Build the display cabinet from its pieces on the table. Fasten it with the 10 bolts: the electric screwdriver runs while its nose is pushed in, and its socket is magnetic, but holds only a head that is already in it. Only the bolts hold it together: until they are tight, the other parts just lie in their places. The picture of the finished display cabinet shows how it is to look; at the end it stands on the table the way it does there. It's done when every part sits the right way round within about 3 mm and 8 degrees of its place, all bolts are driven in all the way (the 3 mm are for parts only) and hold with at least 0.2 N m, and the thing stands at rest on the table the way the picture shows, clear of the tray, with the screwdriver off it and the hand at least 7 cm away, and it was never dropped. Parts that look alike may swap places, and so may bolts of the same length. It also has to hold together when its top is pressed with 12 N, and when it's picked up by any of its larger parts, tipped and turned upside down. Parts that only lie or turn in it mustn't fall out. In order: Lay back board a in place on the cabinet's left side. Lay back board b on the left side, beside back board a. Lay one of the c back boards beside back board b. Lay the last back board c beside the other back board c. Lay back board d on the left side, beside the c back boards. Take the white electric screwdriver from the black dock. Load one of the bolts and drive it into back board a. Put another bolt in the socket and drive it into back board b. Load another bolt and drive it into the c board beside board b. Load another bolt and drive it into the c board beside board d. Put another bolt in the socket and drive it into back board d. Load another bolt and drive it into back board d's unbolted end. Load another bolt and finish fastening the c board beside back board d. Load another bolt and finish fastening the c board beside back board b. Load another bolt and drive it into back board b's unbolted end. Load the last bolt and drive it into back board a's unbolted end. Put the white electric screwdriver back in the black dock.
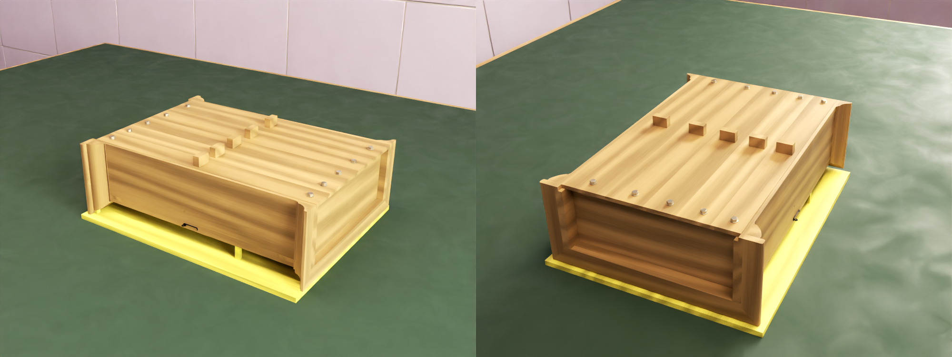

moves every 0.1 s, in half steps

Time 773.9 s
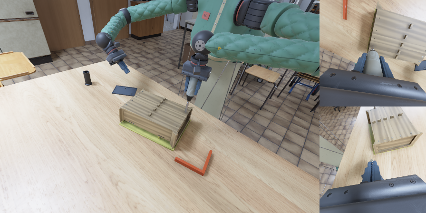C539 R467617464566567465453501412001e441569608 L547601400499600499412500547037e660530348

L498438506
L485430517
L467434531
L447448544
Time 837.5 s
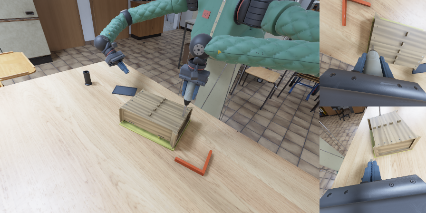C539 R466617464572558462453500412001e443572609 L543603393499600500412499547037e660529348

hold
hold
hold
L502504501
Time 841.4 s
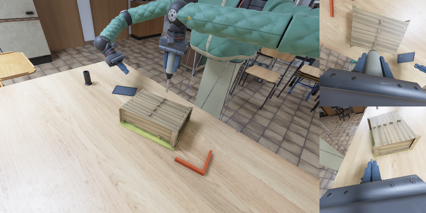C539 R466617464572558462453500412001e443573609 L519583416499600499412500547037e624521346

L431478566
L430484568e385492519
L431488566
L433488567
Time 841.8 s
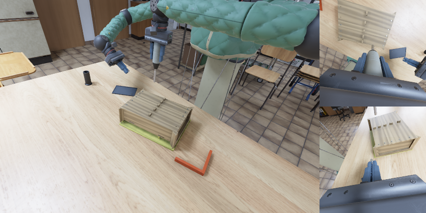C539 R466616464572558462453500412001e443571609 L503579430500600499412500547037e600518350

L435490566e396498534
L431484564
L432484563
L432484561e408498542
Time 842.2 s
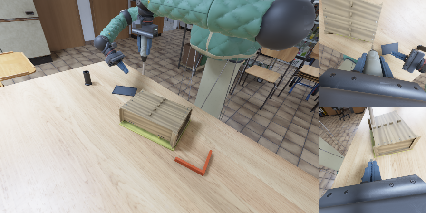C539 R466617464572558462453500412001e443572609 L489578443500600499412500547037e578517357

L436486555
L441486551
L446488548
L454490542e440500538
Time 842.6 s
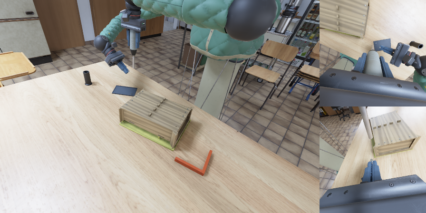C539 R466617464572558462453500412001e443572609 L473575456500600499412500547037e562516366

L464492534
L476494521
L487498511
L497500503
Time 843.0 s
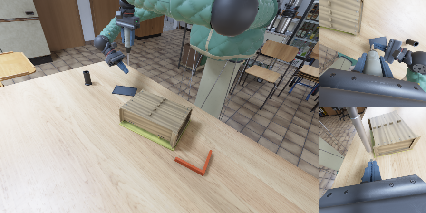C539 R466617464572558462453500412001e443572609 L467575461500600499412500547037e555515371

L502498501
hold
L502494501
hold
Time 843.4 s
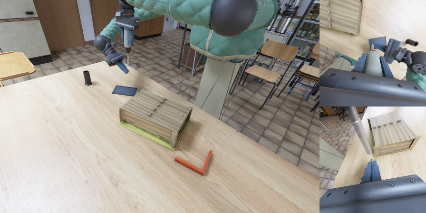C539 R466617464572558462453500412001e443572609 L466576462499600500412500547037e555515372

hold
hold
hold
hold
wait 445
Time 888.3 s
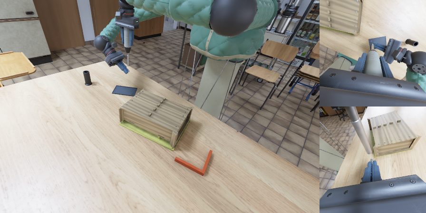C539 R466617464572558462453500412001e443572609 L466576462499600500412500547037e555515372

L501496496502492499500
L497498489512474493500
L491504479520460487500
L488512474524450481500e506540493
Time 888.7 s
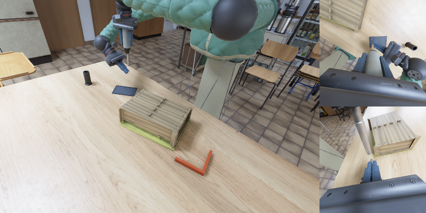C539 R466617464572558462453500412001e443572609 L465577460504600508405502531037e556519370

Re495504486 L488518474522446479500
L492524475520450478500e505542497
Re495514488 L495528478515462481500
L497510489506482491500e495518503
